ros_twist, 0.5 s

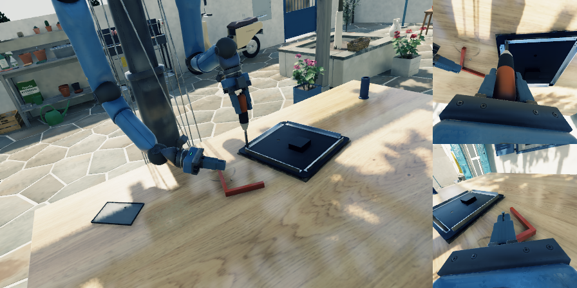R 493 33 837, 62 75 -23, 77 -64 1, 2. L 379 211 950, 30 1 -95, 1 100 1, 38. Base. Camera 1183 -272 1342, -80 35 -49, 47 87 -16

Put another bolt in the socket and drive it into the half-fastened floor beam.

right_twist: {linear: {x: 0.000, y: 0.000, z: 0.000}, angular: {x: 0.00, y: 0.00, z: 0.00}}
right_gripper: {position: 0.004}
left_twist: {linear: {x: 0.000, y: -0.001, z: 0.014}, angular: {x: 0.00, y: 0.00, z: 0.00}}
left_gripper: {position: 0.029}
cmd_vel: {linear: {x: 0.000, y: 0.000}, angular: {z: 0.000}}
